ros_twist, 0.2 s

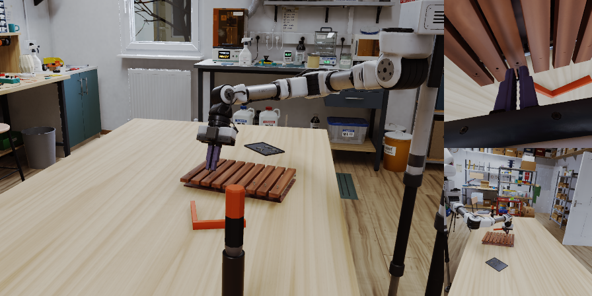R 755 32 72, 9 46 -89, -97 25 3, 6. Base. Camera 547 1205 494, 14 -95 -29, -99 -15 1

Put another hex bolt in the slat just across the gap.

twist: {linear: {x: -0.005, y: 0.002, z: -0.016}, angular: {x: 0.00, y: 0.00, z: 0.00}}
gripper: {position: 0.000}
cmd_vel: {linear: {x: 0.000, y: 0.000}, angular: {z: 0.00}}
